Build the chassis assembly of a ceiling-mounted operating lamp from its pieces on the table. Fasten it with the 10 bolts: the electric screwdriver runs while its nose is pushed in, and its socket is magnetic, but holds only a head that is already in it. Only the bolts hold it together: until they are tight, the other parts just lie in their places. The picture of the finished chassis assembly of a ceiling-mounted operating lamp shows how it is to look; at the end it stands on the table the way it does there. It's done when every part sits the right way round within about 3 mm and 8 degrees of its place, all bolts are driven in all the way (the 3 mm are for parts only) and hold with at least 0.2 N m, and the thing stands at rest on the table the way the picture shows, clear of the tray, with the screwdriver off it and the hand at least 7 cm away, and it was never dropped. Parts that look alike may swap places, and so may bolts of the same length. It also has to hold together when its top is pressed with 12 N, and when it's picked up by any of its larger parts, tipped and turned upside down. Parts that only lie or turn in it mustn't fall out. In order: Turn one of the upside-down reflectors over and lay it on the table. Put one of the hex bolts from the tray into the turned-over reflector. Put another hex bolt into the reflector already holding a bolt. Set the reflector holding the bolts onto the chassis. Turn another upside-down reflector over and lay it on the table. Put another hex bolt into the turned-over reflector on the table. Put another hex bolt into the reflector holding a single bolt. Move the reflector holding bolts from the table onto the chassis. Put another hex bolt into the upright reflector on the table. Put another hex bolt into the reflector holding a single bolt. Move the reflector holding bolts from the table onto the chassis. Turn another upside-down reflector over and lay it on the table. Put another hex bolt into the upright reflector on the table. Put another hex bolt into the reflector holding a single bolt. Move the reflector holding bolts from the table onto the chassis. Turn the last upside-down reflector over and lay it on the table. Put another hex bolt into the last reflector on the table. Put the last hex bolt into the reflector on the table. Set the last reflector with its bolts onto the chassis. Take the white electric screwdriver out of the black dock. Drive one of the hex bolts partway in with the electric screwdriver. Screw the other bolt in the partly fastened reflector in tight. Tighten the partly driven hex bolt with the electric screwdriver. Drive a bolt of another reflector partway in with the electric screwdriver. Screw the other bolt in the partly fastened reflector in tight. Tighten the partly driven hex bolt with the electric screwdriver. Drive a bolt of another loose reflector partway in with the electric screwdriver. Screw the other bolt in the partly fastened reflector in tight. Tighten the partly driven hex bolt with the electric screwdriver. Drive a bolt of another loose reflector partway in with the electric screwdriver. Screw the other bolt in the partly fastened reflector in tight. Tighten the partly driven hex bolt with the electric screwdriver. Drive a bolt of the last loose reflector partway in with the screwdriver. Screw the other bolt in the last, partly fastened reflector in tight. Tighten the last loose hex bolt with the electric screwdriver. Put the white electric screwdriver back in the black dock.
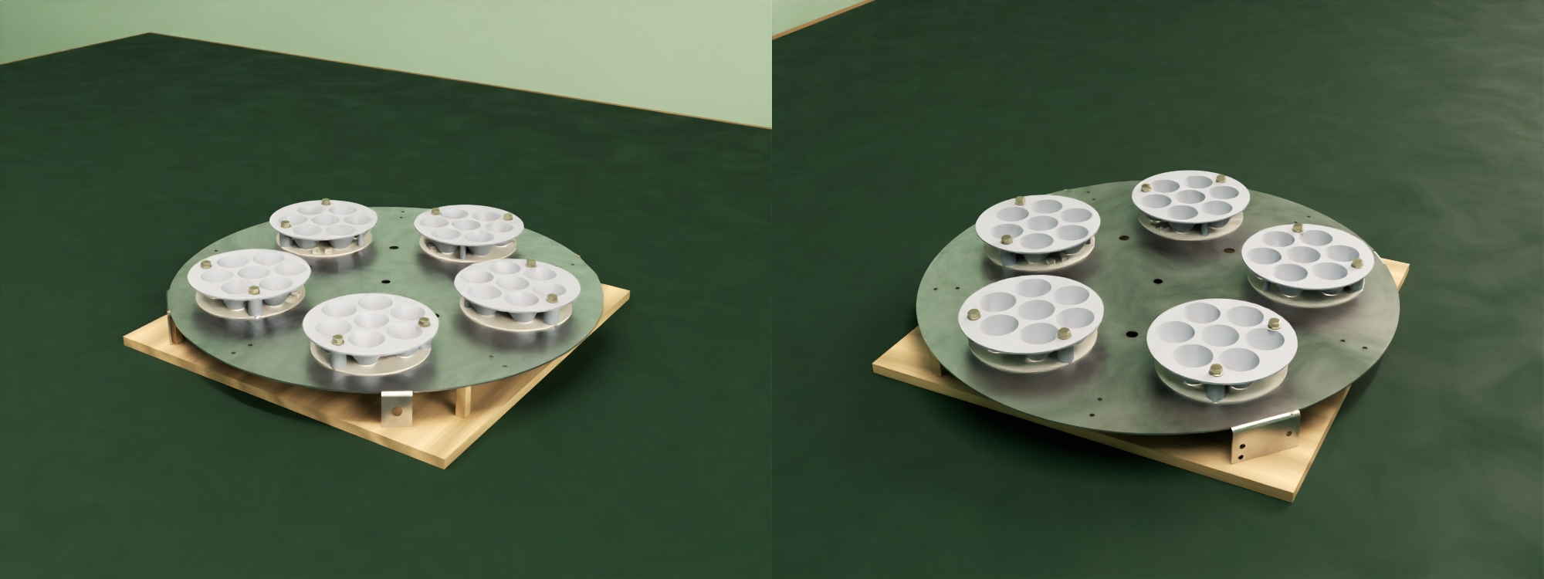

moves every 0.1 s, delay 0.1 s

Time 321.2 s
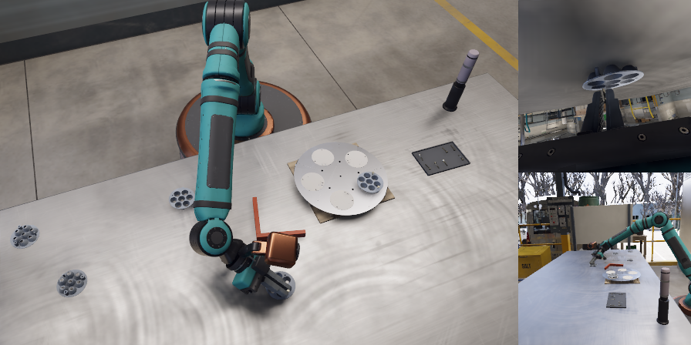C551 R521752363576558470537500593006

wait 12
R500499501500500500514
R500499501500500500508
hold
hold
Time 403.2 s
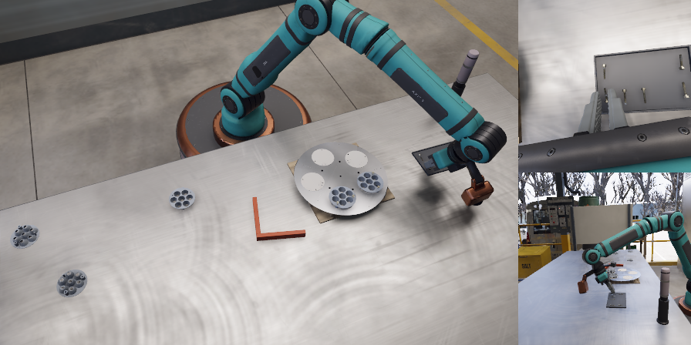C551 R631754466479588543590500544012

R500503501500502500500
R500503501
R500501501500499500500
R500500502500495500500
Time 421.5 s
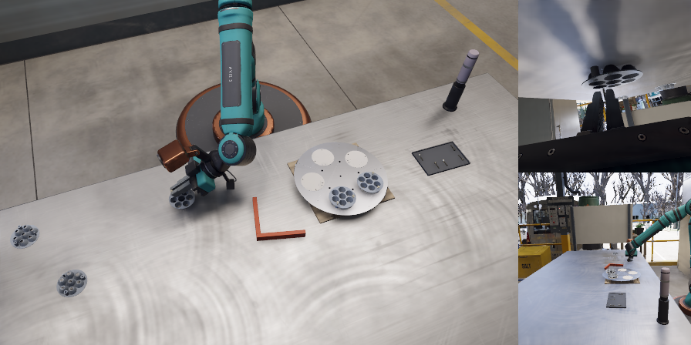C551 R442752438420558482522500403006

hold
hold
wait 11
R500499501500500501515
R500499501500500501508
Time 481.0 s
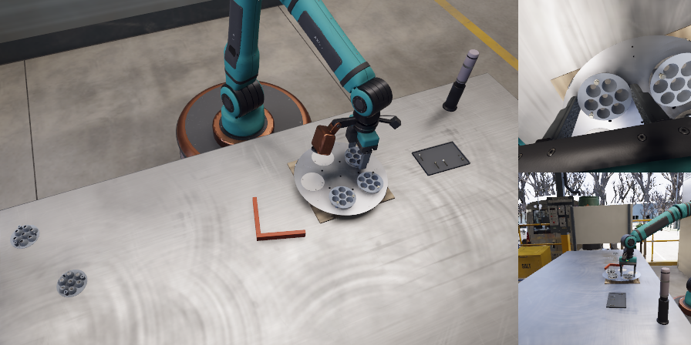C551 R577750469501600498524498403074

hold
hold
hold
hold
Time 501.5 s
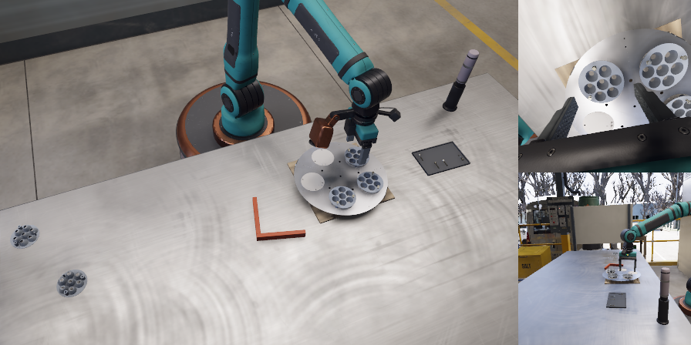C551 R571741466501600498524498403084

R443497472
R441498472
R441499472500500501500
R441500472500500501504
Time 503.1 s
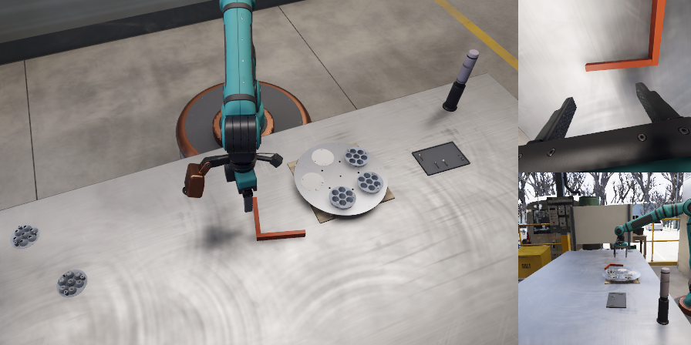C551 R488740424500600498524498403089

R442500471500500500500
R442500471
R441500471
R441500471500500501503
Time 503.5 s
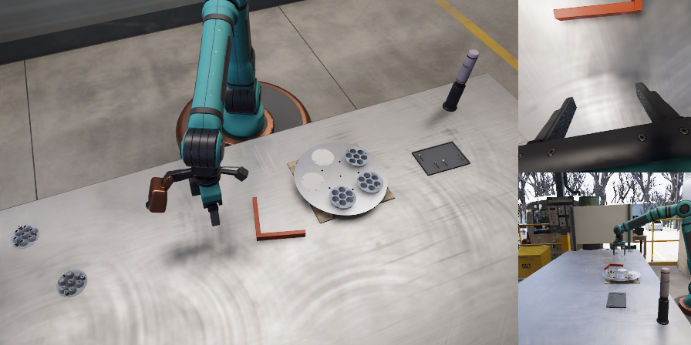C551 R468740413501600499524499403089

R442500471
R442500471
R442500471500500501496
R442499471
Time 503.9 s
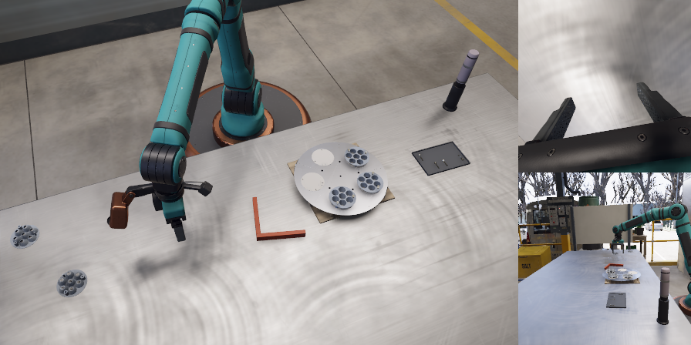C551 R447741403501600499524499403088

R443499472
R443499472
R442499472
R442499472
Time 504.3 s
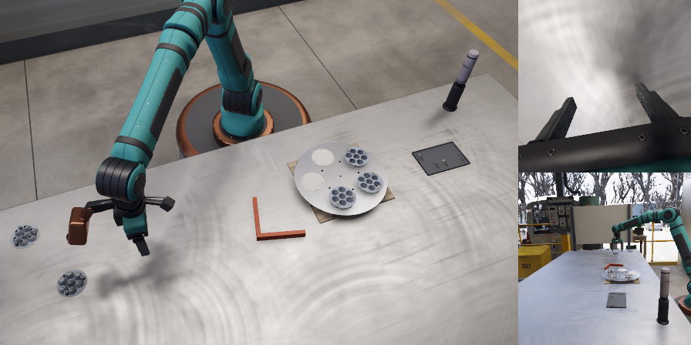C551 R426741392500600499524499403088

R443499472499499501504
R443499472
R443499472500500501497
R445501472
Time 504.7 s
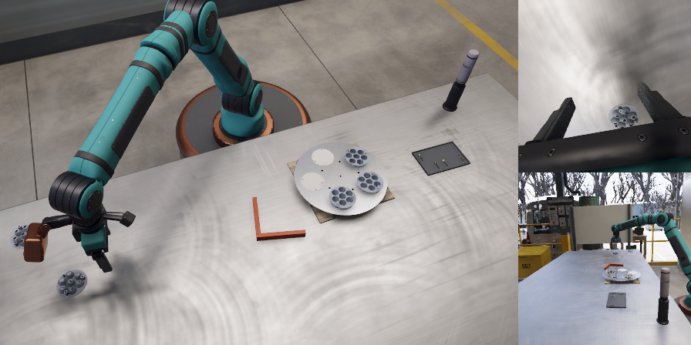C551 R405741382500600499525499403090

R448502474500500500500
R456505478
R466510483
R479514489
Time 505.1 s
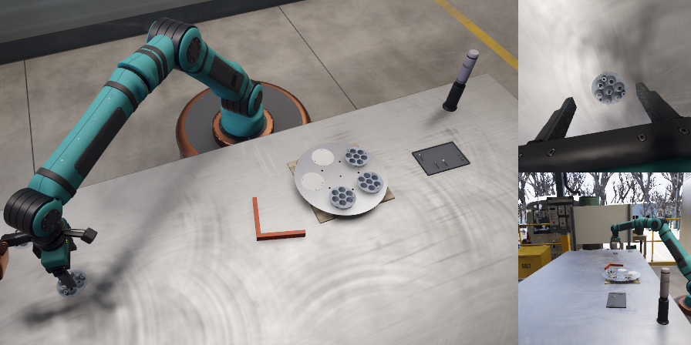C551 R389743373500600499525499403089

R490514495
R497509499
hold
hold
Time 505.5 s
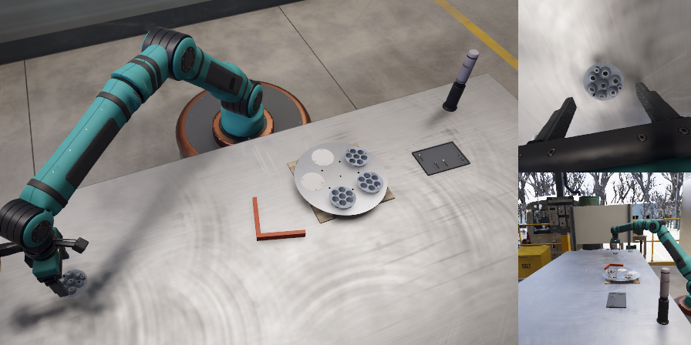C551 R386747371500600499525499403089

hold
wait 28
R500500501500500500497
R501506501500500500507
R501513502
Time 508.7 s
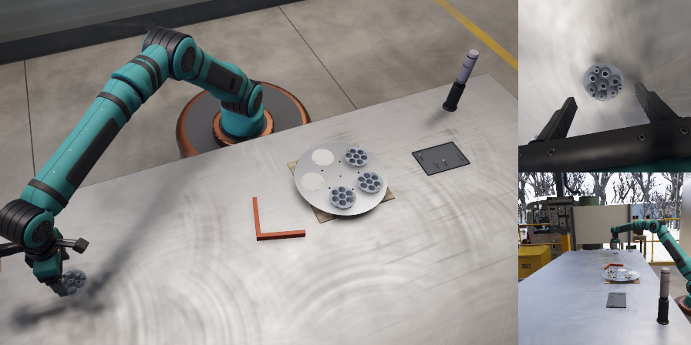C551 R386748371500600499525499403086

R502520503
R502523503
R502520502
R501513501500500501503
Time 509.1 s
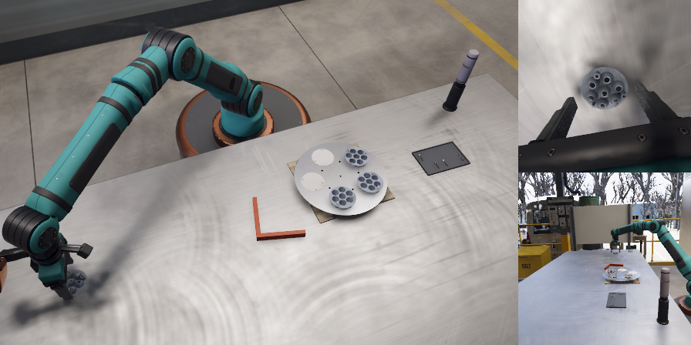C551 R386756372500600499525499403086

R501505501
R501500501500500500495
hold
hold
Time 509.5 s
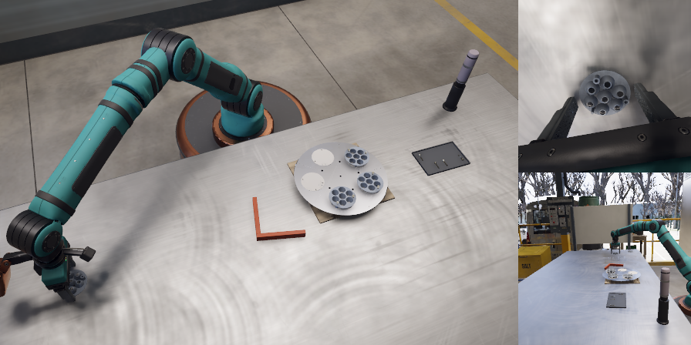C551 R386758372500600500525500403084

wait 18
R501501501
R501503501
R501506501
R501506501
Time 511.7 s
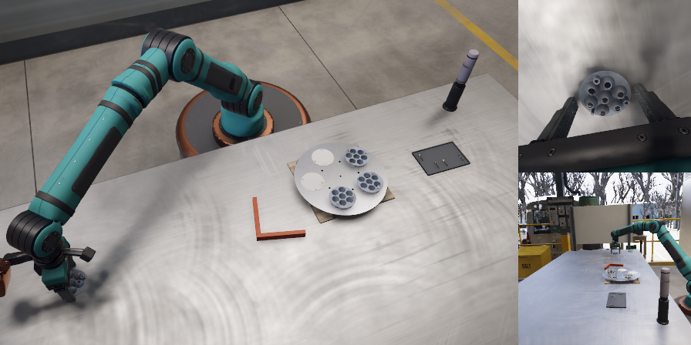C551 R386759372500600500525500403084

R501507501
R501506500
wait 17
R501506500499500501492
hold
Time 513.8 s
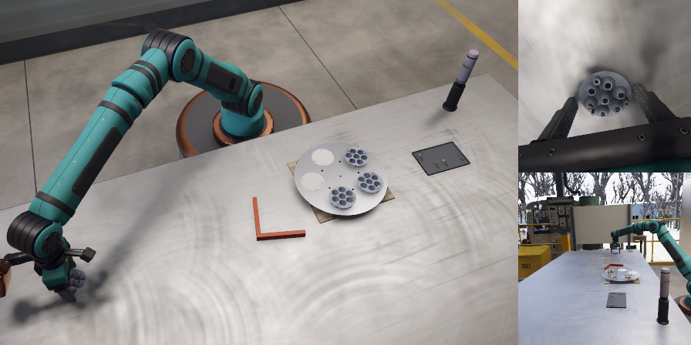C551 R386759372500600500525500403084

hold
hold
R501506500500500500491
hold
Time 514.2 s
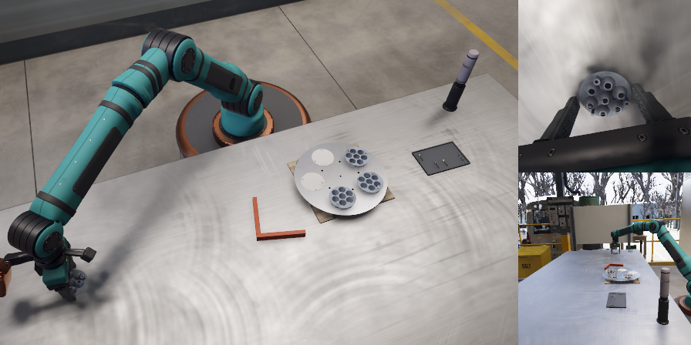C551 R386759372499600500525500403074

hold
hold
R501506500499500500495
hold
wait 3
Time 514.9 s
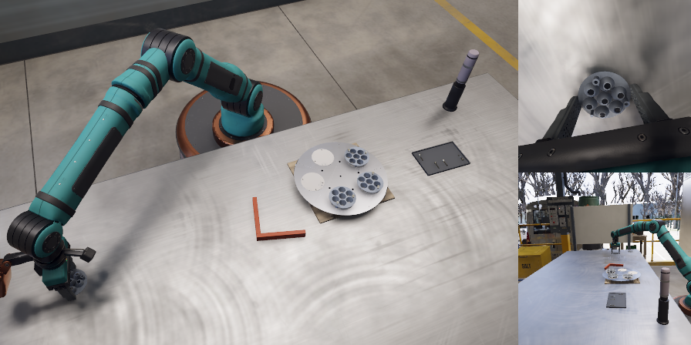C551 R386759372500600499525500403074

R501506501
hold
hold
hold
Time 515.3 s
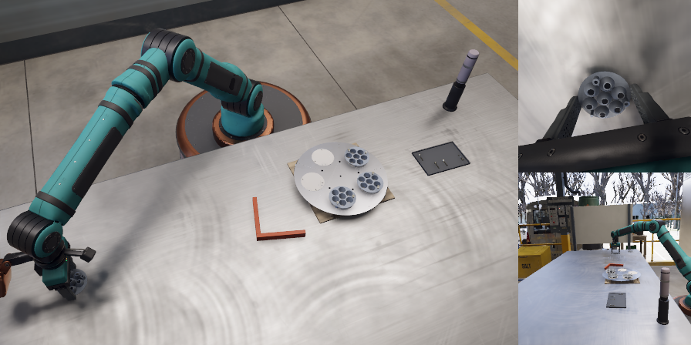C551 R386759372500600499526499403074

hold
hold
hold
hold
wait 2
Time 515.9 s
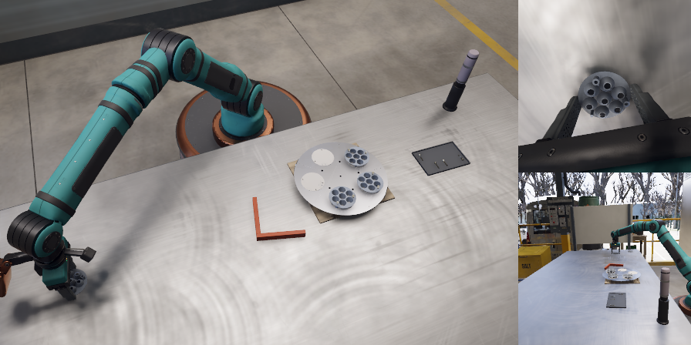C551 R386759372500600500525500403074

hold
hold
hold
hold
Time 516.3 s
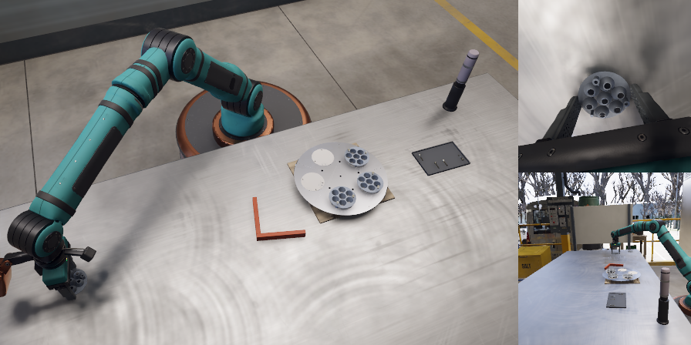C551 R386759372500600500525500403074

hold
hold
hold
hold
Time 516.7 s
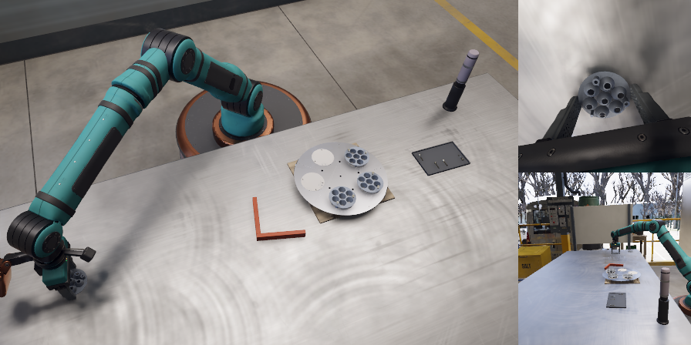C551 R386759372500600500526500403074

hold
hold
hold
hold
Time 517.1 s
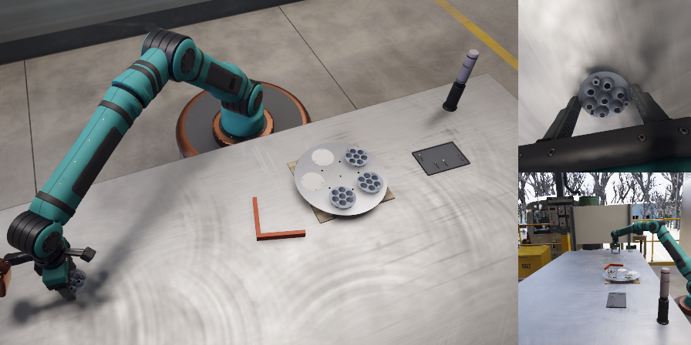C551 R386759372500600500525500403074

hold
hold
hold
hold
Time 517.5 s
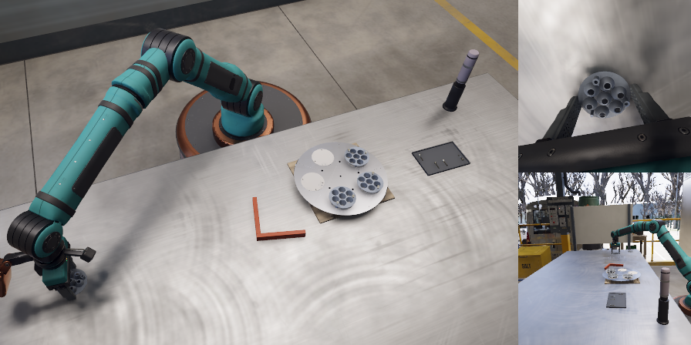C551 R386759372500600500525500403074

hold
hold
hold
hold
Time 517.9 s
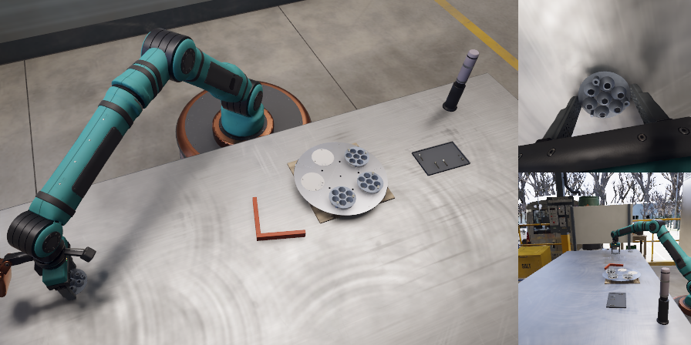C551 R386759372500600500525500403074

hold
hold
hold
hold
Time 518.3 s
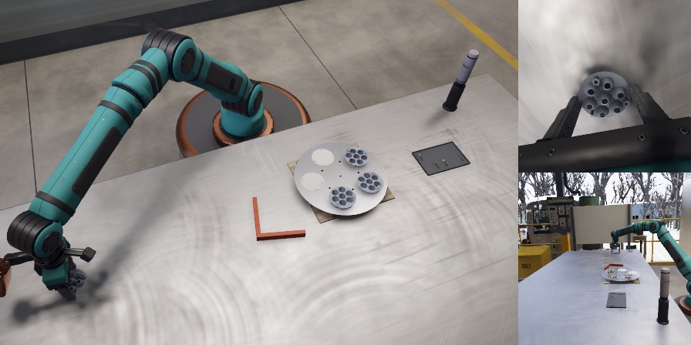C551 R386759372500600499525499403074

R501501500
R501492500500500500500
R504481501
R510469503
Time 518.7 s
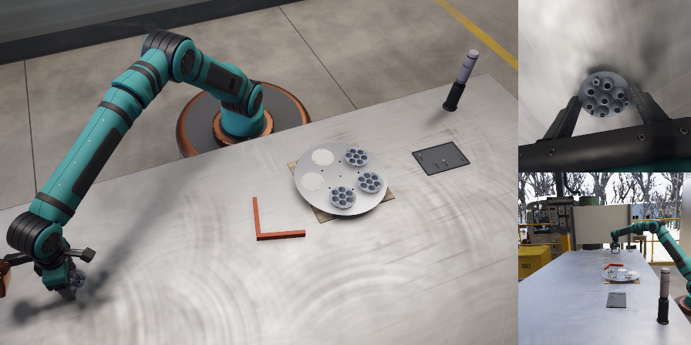C551 R386758372500600500525500403074

R521467507
R535477510500501500500
R547489512500502500500
R553494513
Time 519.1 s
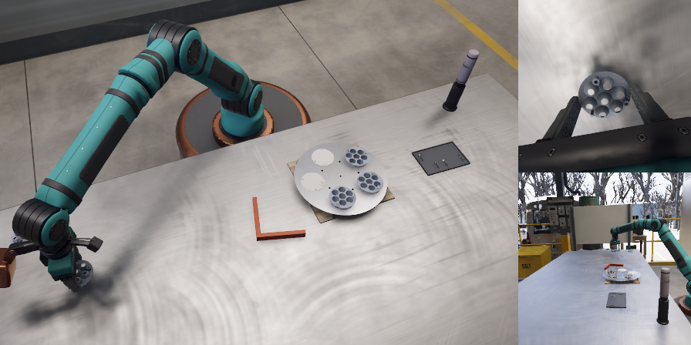C551 R397749375500600500524500403074

R554496514500502500500
R554497514
R554498514500502500500
R555498514
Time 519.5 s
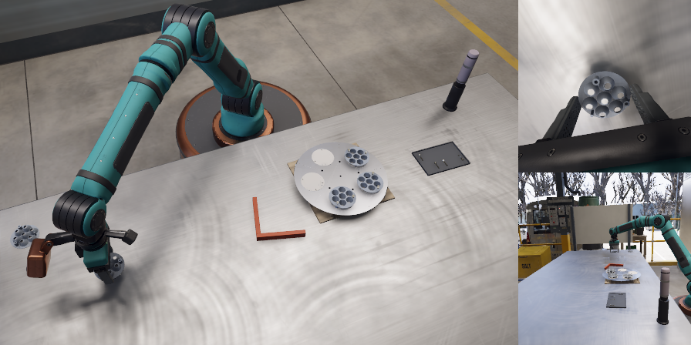C551 R416748379500600500522500402074

R554497514500502500500
R554496514
R554496514500502499500
R554496514500502499500
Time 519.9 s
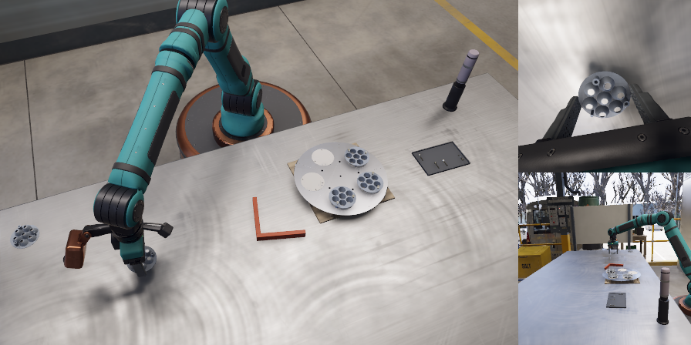C551 R435748384499600499520500402074

R554496515
R555497515500502500500
R554497515
R554498514500502500500
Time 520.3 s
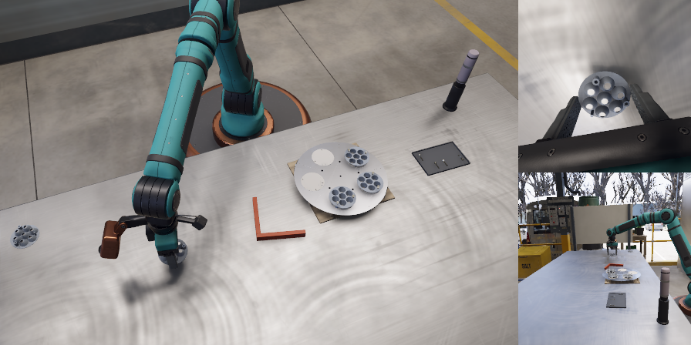C551 R454747389499600499518499402074

R554498514
R554497514500502499500
R554498515
R554498515500502499500
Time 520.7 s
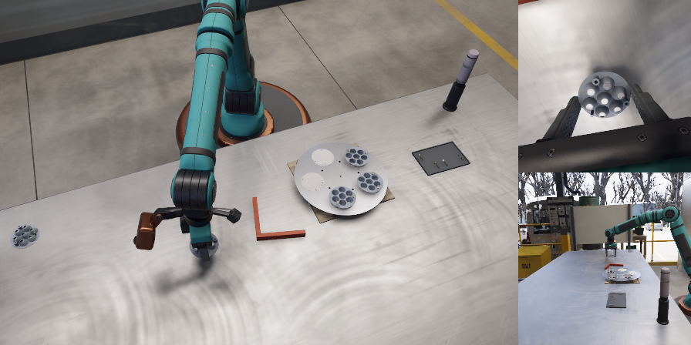C551 R473747394500600499515499401074

R554498514500502500500
R554497514500502500500
R554497514500502500500
R553497514
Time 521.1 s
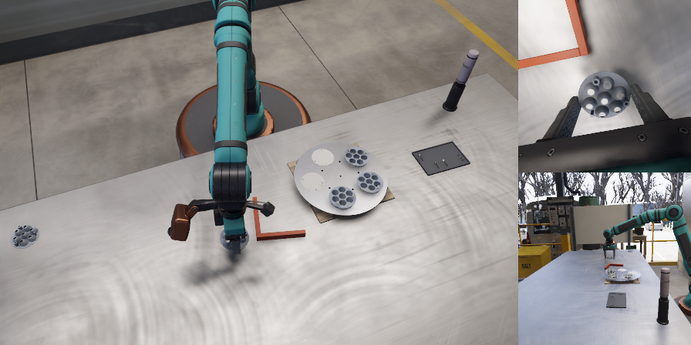C551 R493746399499600499513499401074

R552497514500502499500
R551498514
R545499512
R536504510500501500500
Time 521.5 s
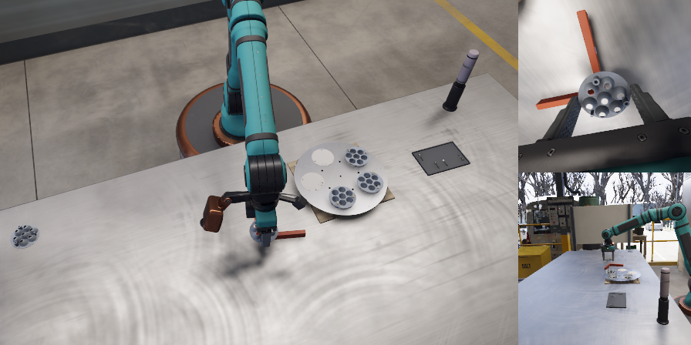C551 R511746404500600499511499401074

R524508507
R513510504
R505508502500500499500
hold
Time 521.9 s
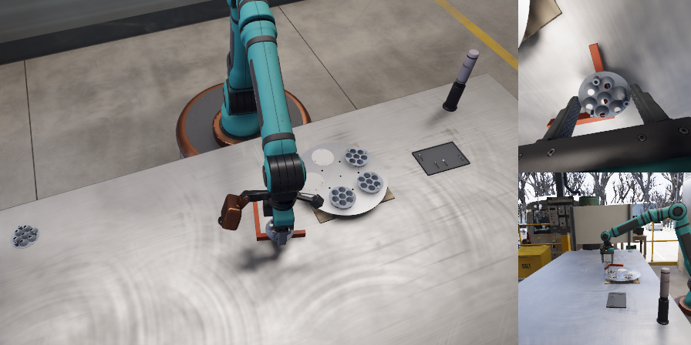C551 R518750405500600499510499401074

hold
hold
hold
hold
hold
hold
hold
hold
hold
hold
hold
R499499501
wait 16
R500499501500500500508
R500500501
R500502501
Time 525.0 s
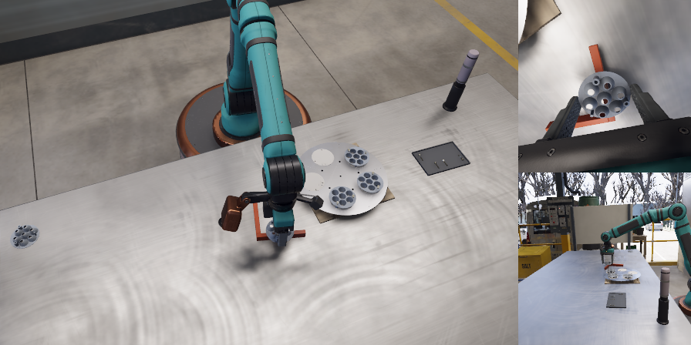C551 R518750406500600499510499401074

R501506501
R501509501
R501509501
R500506501
